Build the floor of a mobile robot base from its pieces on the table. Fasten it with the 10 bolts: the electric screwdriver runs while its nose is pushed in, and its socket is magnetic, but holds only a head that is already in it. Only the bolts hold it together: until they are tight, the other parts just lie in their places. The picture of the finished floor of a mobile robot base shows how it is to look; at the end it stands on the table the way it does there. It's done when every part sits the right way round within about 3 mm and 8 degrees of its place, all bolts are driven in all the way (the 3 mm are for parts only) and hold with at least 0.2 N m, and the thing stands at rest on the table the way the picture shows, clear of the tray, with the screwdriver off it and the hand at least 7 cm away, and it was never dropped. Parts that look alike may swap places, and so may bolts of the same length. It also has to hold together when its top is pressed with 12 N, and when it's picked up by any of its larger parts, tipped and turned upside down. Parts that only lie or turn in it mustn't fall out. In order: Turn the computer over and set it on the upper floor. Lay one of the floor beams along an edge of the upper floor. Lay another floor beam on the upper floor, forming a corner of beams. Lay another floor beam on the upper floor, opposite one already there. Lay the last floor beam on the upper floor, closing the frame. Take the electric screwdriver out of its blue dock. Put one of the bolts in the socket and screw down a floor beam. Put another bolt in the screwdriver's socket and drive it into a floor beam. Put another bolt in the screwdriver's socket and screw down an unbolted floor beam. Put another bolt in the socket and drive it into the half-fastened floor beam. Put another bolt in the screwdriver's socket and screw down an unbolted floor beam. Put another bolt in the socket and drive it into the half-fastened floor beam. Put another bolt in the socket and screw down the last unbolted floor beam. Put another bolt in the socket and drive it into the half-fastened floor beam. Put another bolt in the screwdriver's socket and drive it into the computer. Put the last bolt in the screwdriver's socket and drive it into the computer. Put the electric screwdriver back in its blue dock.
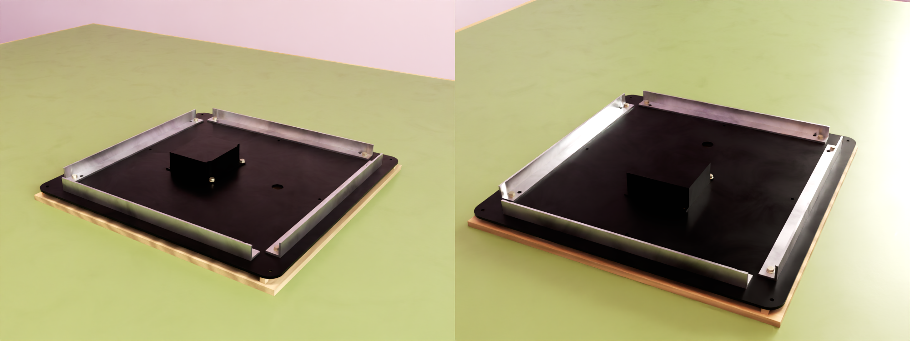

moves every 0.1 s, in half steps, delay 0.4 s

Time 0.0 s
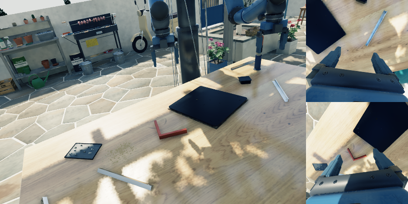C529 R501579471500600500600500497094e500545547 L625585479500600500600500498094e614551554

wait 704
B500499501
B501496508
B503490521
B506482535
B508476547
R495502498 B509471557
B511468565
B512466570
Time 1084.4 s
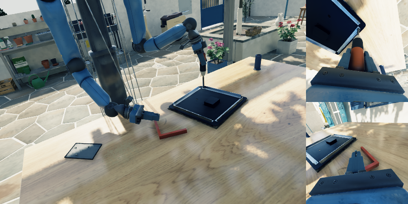C529 R485631440596523482482499402002e383571496 L558605526530595493528498596039e468571554

hold
hold
hold
hold
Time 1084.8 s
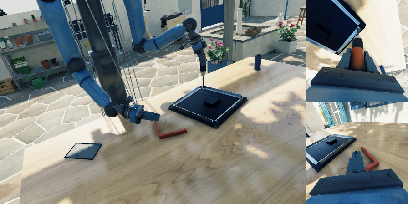C529 R485631440596523482482499402002e383571496 L558605526530595493529498596039e468571554

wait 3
L500504500
L498496501
L498486501
L499476503
L495460498501502502500
L480452480500508500500
L466454459500516500500
L450468439500526500500
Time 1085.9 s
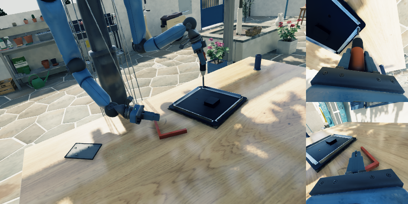C529 R485631440596523482482499402002e383571496 L558602526529595493529498596039e469571554

R500500500 L441478426500532500500
L438482422500534500500
L437480421498534501500
L434482422498534501500
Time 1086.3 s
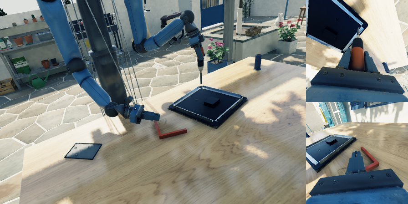C529 R485631440596523482482499402002e383571496 L551593518528595490541498591039e469571554

L433482420498534501500
L435484419498534501500
L436482417498534501500
L438482418498532501500
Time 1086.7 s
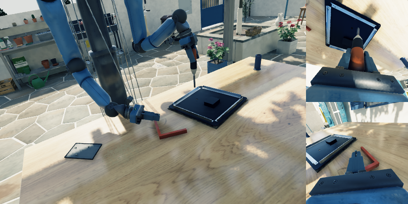C529 R485631440596523482482499402002e383571496 L537590500525595483562498578039e469571556

L439484420500532500500
L437484421500534500500
L437480421499534503500
L435480421499534503500
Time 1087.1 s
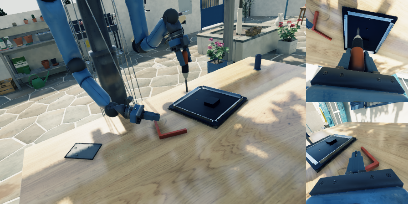C529 R485631440596523482482499402002e383571496 L523586482520595477580498560039e472571552

L434480422498534501500
L432480423500534500500
L434482422500532500500
L434490422498526501500
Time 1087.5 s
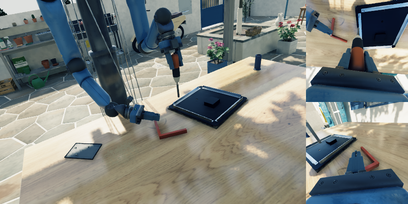C529 R485631440596523482482499402002e383571496 L510583465513595473593498538039e476570542

L437496427498518501500
L447502441
L458508455
L477514478
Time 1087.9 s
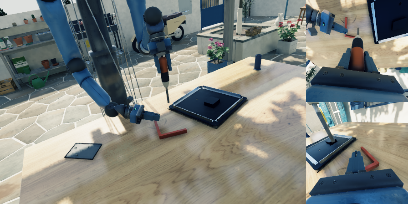C529 R485631440596523482482499402002e383571496 L495580447506595471599498515039e477568530

L492514496
L499508503
hold
R500498500
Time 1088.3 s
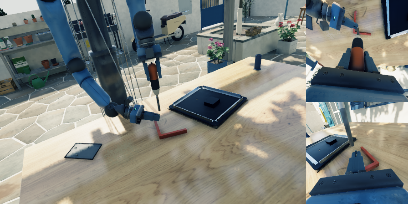C529 R485631440596523482482499402002e383571496 L486583437505595470599498512039e475566524

hold
hold
hold
hold
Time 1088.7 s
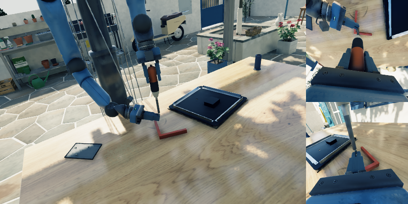C529 R485631440596523482482499402002e383571496 L486584438505595470599498512039e475566525

hold
hold
hold
hold
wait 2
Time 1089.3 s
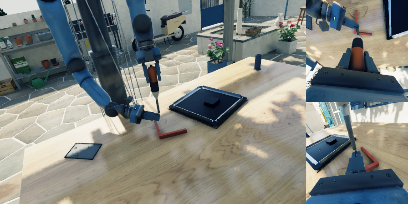C529 R485631440596523482482499402002e383571496 L486584437505595470599498512039e475566525

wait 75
L498500501
L497504499
L497506499
L500504500
L500504500
L501504502
R498498501499500496500 L499504503
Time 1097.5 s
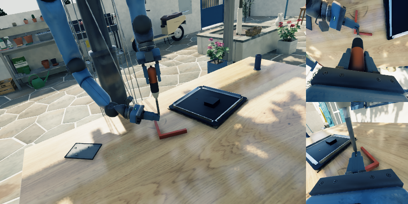C529 R485631440596523482482499402002e383571496 L485585437505595470599498512039e475566525

R501496502497500492500 L498504501
R503496501498500488500 L500506500
R504494501498500484500
R504494499496500482500 L498504501
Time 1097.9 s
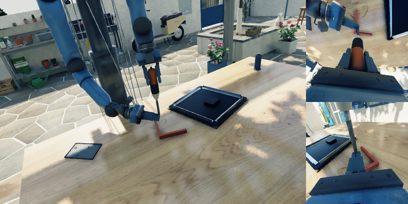C529 R485632440596523482482499402002e383571496 L486586437505595470599498512039e475567525

R504494499495500481500
R503494501495500481500
R503492501496500482500
R502492499498500488500
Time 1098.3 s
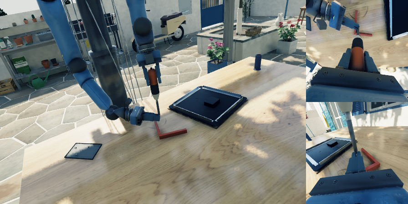C529 R485632440597514482481500402002e385570493 L486587437505595471599498512039e475567525

hold
L500502500
L501502502
L499500503
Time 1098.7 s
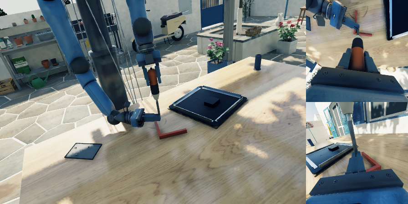C529 R486631440598501481481499402002e392569486 L486587437506595470599498512039e475567526

L497496503
L496494501
hold
hold
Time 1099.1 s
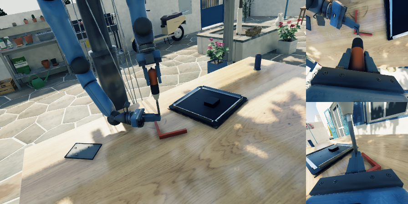C529 R486631439598501481481499402002e392568486 L486587437505595470599498512039e475567525

hold
hold
hold
hold
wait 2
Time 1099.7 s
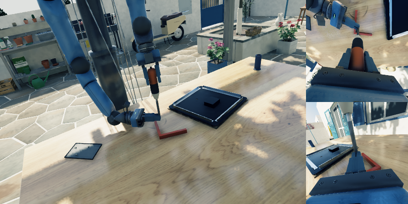C529 R486631440598500481481499402002e392568486 L485586437506595470599498512039e475567525

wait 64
R501500502500500500515
R501500502500500500507
hold
hold
hold
hold
R498500501
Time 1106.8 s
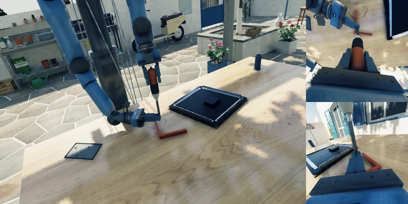C529 R486631440598500481481499402014e392568486 L485586437505595470599498512039e475567525

R490500502 L501488502
R478500504500498500500 L504480505
R458500507496490501500 L517482524500492500500
R440500505493482505500 L532488546500484500500
R427504503491470512500 L543494559500478500500
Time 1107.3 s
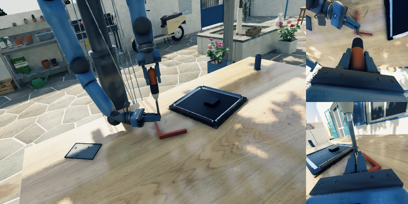C529 R485631440598500481481499402008e392569487 L485585437505595470599498512039e475566525

R421504499490460519500 L549500565502476499500
R414508497490456525500 L553506570502474499500
R407512495491456533500 L557508575500472500500
R402516493490458542500 L560510578499472498500
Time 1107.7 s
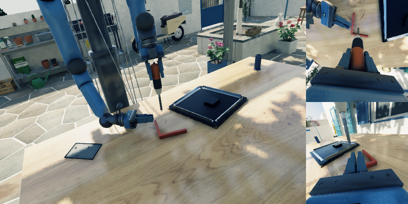C529 R473631441600504495495494400008e385570489 L492583446508595471597499523039e476568531

R399516490491462550500 L561510580501472497500
R393516488491468557500 L559508581502470499500
R391516486491474563500 L556506578500470500500
R390514484488484568500 L557504575500472500500
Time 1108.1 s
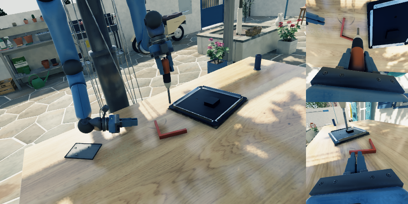C529 R452634439592529525529490405008e381570487 L504585462514595473591499542039e475570543

R393514479488492572497 L557504575502472499500
R394514479487498575500 L556506578502470499500
R394512477482506574500 L556506580500470500500
R396510476480512573497 L558504579499472498500
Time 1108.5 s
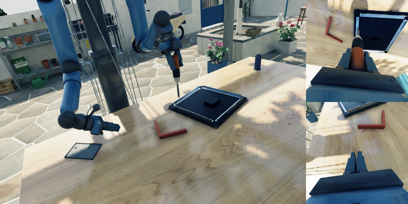C529 R428638436563568536548502412008e379570489 L517587479519595477579499561039e472571553

R398508477478518574500 L558504579501472497500
R402506476475522571500 L558504579502470499500
R405504477473526567500 L560506578502470499500
R412500479472528563500 L560506578502472499500
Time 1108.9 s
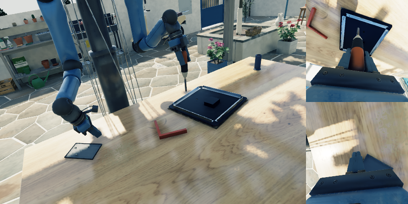C529 R404641431517595525538517409000e379571494 L530589497524595481564499577039e467571558

R424498483474524556500 L558504577502472499500
R443498489479518542500 L550510567500474500500
R465498491486512526500 L540522552500480500500
R482498496492506513500 L524528532502488499500
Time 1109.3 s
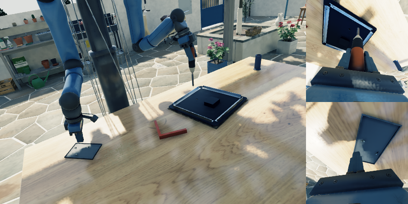C529 R383641426470595507511511401000e378571498 L543590514527595488545498589039e465570557

R493498498498502505500 L511524513
L503514503
hold
hold
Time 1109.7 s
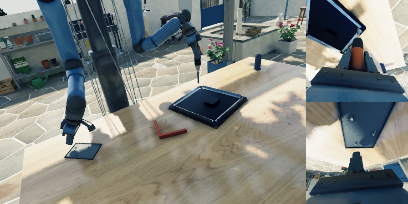C529 R374641424450587501499500400000e379571498 L552595526529595492531498595039e466571555

hold
L498498501
R500500500
hold
R500500500
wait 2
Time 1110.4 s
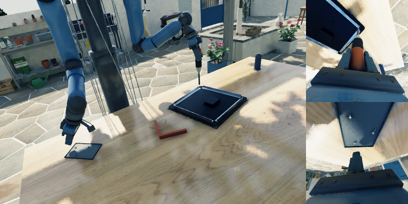C529 R374641424450586501499500400000e379571497 L552598527529595493531498595039e465571555

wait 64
L499498498
R503504501 L499500496
R506512500 L498504494
R508516499498502501500 L496510495
R508516499 L497512499
R506514498 L498508501
R502512499 L498504501
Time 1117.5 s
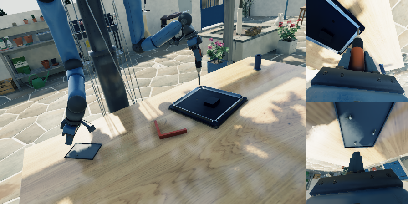C529 R374641424450586501499500400000e379571497 L552598526529595493531498595039e465571555

R504506501
R511500500 L500498500
R515498499
R515500501
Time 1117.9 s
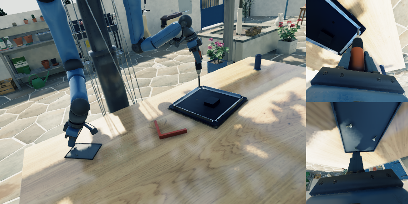C529 R376645424449586501498500400000e379571495 L552601525529595493531498595039e464570556

R515500501
R517500500
R515500501
R513498500
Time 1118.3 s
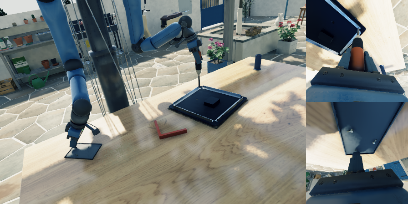C529 R378645424449586500498500400000e380571495 L552601525529595493531498595039e464570556

R506490500
R498480501501500496500
R494482502501500478500
R496490501500500460500
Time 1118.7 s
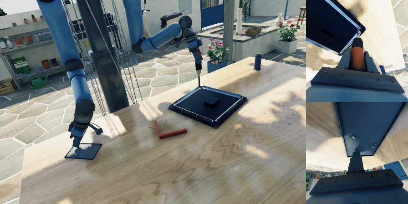C529 R381645424449586501498500400000e381571494 L552601525529595493531498595039e464570556

R498496501500500447500
R500498500498498441514
R502498499498498454509
R502498499499500473500
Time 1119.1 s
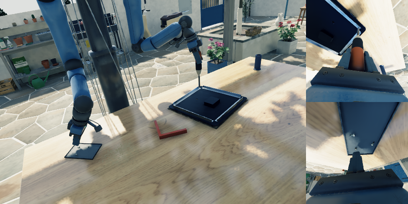C529 R382642424460591501498500400000e378571498 L552601525529595493531498595039e464570556

R500498500500500487500
R500500500501500496500
R500500500499500498497
hold
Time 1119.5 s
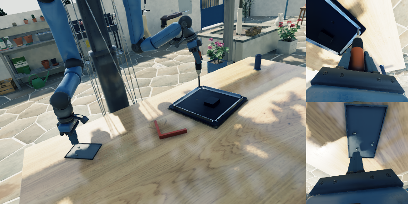C529 R382642424496600500499500400000e377571503 L552601525529595493531498595039e464570556

hold
hold
hold
hold
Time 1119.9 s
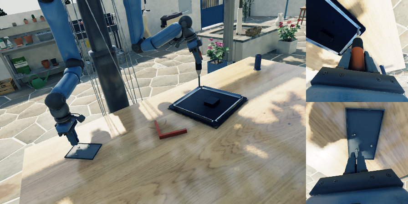C529 R382642424500600500499500400008e377571503 L552601525529595493531498595039e464570556

hold
hold
R498500501500500500503
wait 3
R500498500500500500497
hold
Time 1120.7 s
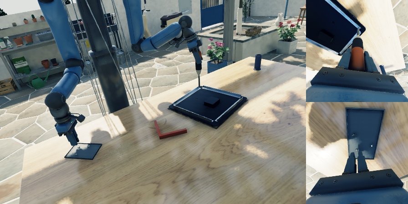C529 R382642424500600500499500400011e377571503 L552601525529595493531498595039e464570556

R500500500
hold
hold
hold
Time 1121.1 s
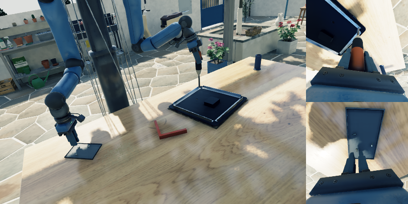C529 R382642424500600500499500400011e377571503 L552601525529595493531498595039e464570556

hold
R498500501500500500503
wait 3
R500498500500500500503
R500498500500500500497
R500500500
hold
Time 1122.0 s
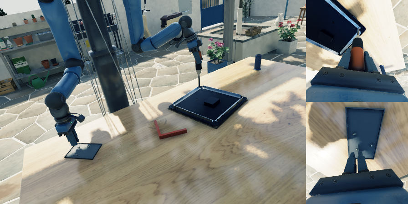C529 R382642424500600500499500400014e377571503 L552601525529595493531498595039e464570556

hold
hold
hold
hold
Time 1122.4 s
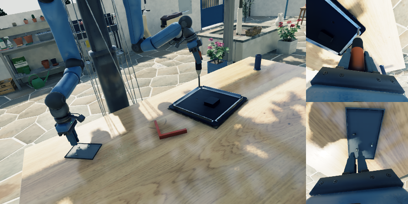C529 R382642424500600500499500400011e377571503 L552601525529595493531498595039e464570556

R500500500500500500503
L498498501
R496506501 L497500503
R492512503 L496502506
R490520502503502501497
R489524500 L498500501
R493520498
R497514499 L498502501
R500510500
